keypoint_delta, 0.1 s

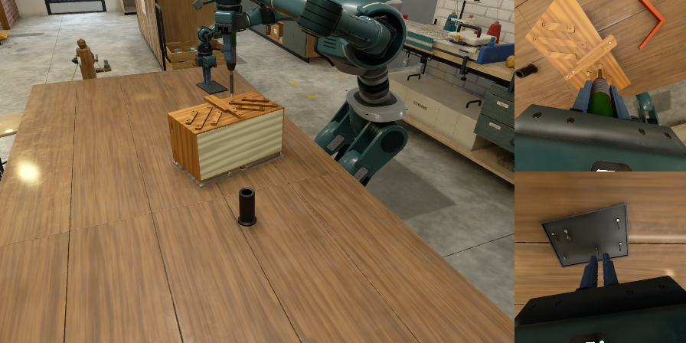R -227 570 1685, 0 100 0, 57 0 -82, 11. L -77 293 1100, 0 100 0, 24 0 97, 31. Base. Camera 1373, 0 53 85, 100 0 0

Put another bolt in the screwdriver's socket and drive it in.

R497513504 L500499501493500470507500527
